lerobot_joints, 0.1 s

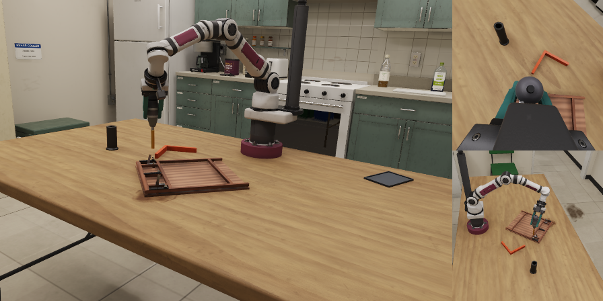R joints 13 48 66 -59 100 93, 415 -213 181, -34 -41 -84, -77 63 0, 35. Camera 1334 661 406, -82 -51 -26, -54 84 5
{"j1.pos": 13.0, "j2.pos": 47.6, "j3.pos": 65.9, "j4.pos": -59.2, "j5.pos": 100.3, "j6.pos": 93.1, "grip.pos": 44}

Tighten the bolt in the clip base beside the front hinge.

{"j1.pos": 12.8, "j2.pos": 48.0, "j3.pos": 66.1, "j4.pos": -59.0, "j5.pos": 99.7, "j6.pos": 93.7, "grip.pos": 31}
